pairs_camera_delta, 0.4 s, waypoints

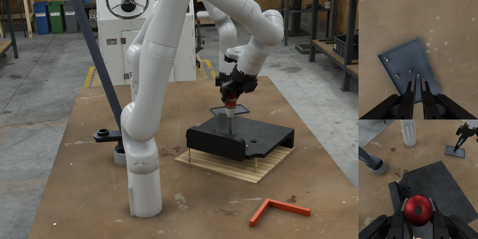R 171 -78 1631, -28 58 77, 85 -23 48, 37. L 211 -71 2151, 4 92 38, -10 38 -92, 10. Camera 814, -4 -92 -38

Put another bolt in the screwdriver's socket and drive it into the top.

R: position x=+1 y=-4 z=-2 rotation rx=-0.1 ry=+0.0 rz=-0.1 grip=-10 | L: position x=-1 y=+9 z=+3 rotation rx=+0.0 ry=-0.5 rz=-0.2
